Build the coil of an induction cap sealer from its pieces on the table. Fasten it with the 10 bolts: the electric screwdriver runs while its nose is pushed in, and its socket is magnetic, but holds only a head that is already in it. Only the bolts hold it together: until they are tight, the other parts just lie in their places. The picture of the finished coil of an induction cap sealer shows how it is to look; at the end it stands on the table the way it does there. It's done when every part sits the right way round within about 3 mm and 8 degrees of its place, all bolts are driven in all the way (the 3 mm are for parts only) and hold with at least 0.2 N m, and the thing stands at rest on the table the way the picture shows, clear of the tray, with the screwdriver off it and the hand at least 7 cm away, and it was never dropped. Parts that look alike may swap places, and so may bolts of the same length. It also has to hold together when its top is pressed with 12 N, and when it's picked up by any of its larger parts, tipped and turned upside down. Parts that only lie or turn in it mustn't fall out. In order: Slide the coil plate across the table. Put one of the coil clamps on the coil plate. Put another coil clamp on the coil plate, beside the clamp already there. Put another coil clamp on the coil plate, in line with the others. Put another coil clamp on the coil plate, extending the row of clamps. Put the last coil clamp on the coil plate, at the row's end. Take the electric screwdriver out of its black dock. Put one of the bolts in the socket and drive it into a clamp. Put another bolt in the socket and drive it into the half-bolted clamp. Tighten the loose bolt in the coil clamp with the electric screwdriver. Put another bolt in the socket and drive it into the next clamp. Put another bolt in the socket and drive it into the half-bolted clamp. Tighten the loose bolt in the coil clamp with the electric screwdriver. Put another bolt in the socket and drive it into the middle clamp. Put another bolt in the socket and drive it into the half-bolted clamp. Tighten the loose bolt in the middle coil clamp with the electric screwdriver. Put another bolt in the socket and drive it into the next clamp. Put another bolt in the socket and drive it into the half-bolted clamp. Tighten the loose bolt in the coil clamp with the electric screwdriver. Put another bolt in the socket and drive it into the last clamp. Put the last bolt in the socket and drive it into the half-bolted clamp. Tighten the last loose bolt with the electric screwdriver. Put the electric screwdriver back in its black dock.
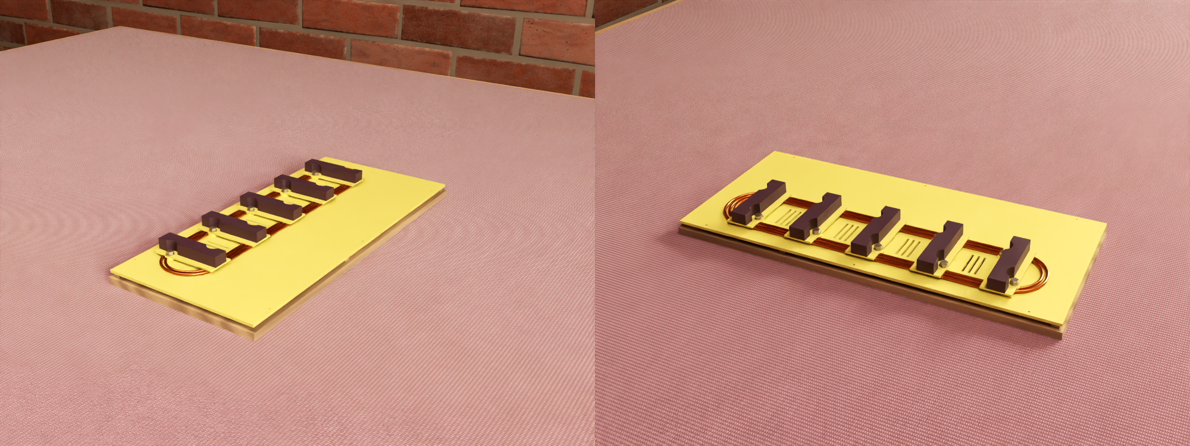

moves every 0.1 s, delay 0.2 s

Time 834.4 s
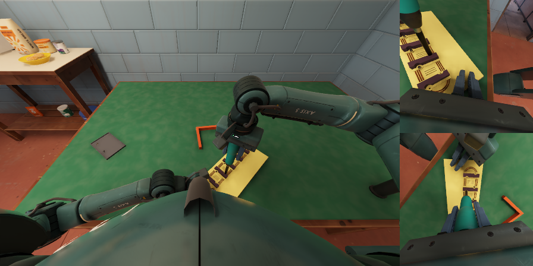C548 R529591308500600500414500550035e603548299 L522623284578563501501500400009e408598262 E500548

R500504500
hold
R500505500 L500503500
hold
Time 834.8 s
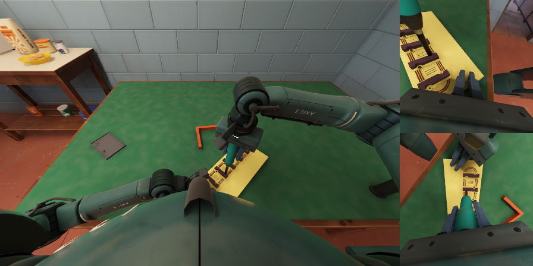C548 R529591308500600500414500550035e603548299 L522623284578563501501500400009e408598262 E500548

hold
R500505500 L499504500
hold
hold
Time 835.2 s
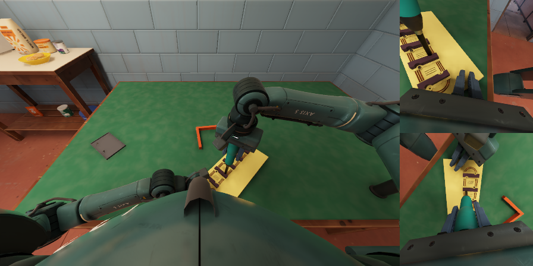C548 R529592308500600500414500550035e603548299 L522623284578563501501500400009e408598262 E500548

L499503501
R500505500
hold
L500504500
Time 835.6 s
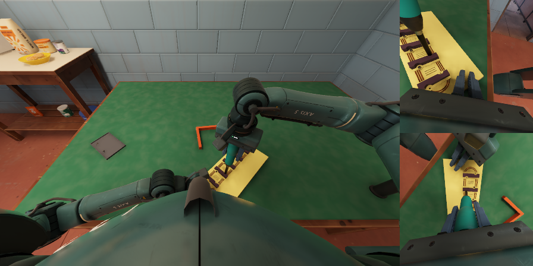C548 R529592308500600500414500550035e603548299 L522623284578563501501500400009e408598262 E500548

hold
R501505501
hold
hold
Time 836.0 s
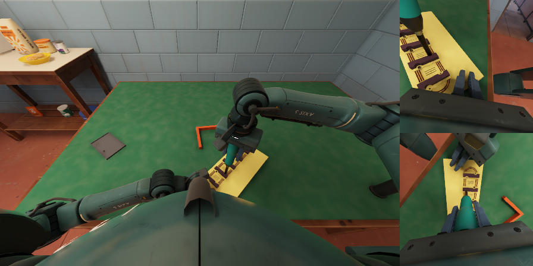C548 R529592308500600500413500550035e603548299 L522623284578563501501500400009e408598262 E500548

R500506500 L499503501
hold
L499504501
hold
hold
Re499516498
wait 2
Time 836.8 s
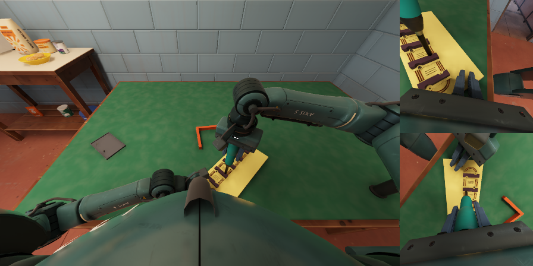C548 R529592308500600500414500550035e603548299 L522623284578563501501500400009e408598262 E500548

R500505500 L499503500
hold
hold
R500504500 L500504501
